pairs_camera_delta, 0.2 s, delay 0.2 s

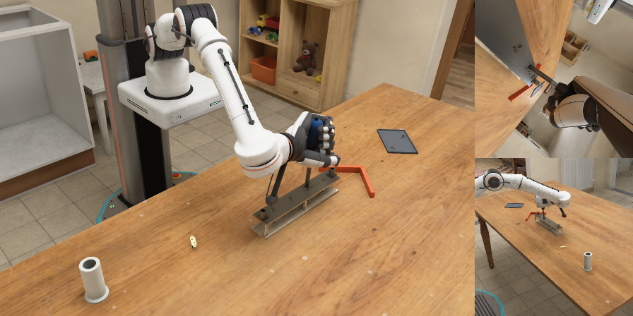R 272 -18 1049, 98 9 19, -14 -39 91, 0, tips 49 92 145, 29 60 90, 8 55 92, -14 51 85, -31 49 80. Base. Camera 717, 1 -84 -55

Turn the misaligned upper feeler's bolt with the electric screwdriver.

position x=-1 y=-1 z=-12 rotation rx=+0.0 ry=+4.5 rz=+3.0 thumb thumb_x=-1 thumb_y=+1 thumb_z=+0 index index_x=+0 index_y=+6 index_z=-6 middle middle_x=-1 middle_y=+10 middle_z=-6 ring ring_x=-1 ring_y=+10 ring_z=-6 little little_x=+0 little_y=+6 little_z=-9 | base forward=+0 left=+0 turn_left=+0.0
